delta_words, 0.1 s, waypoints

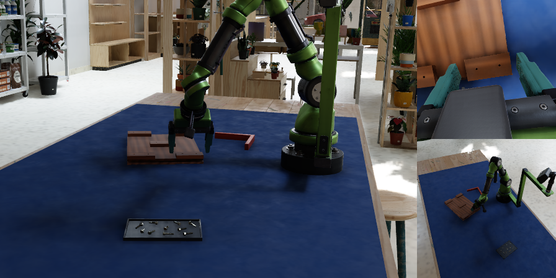R -44 389 1529, -7 87 49, 99 0 14, 90. Camera 434, 1 23 97, 100 -2 0

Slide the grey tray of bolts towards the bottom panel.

R left 3 up 37 near 43 tipnear 1 ccw 10 open 4
